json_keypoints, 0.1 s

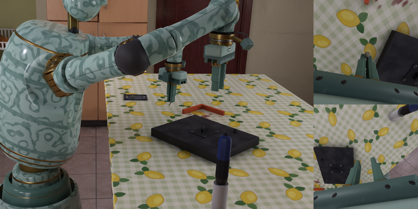R 570 -380 293, 0 -1 -100, -63 -78 0, 26. L 529 104 101, -2 -1 -100, 64 -77 0, 4. Base. Camera 211 -1537 617, 15 94 -31, 99 -14 4
{"right": {"points": [569.3, -379.2, 412.7, 584.0, -361.8, 292.7, 555.2, -397.8, 292.8]}, "left": {"points": [530.8, 105.1, 220.7, 536.3, 94.7, 100.7, 520.9, 113.0, 100.8]}, "base": [0.0, 0.0, 0.000]}

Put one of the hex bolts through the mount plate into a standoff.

{"right": {"points": [569.1, -379.1, 412.9, 583.8, -361.6, 292.8, 555.0, -397.6, 292.9]}, "left": {"points": [535.4, 53.7, 221.7, 548.6, 49.6, 102.0, 537.6, 66.7, 102.0]}}
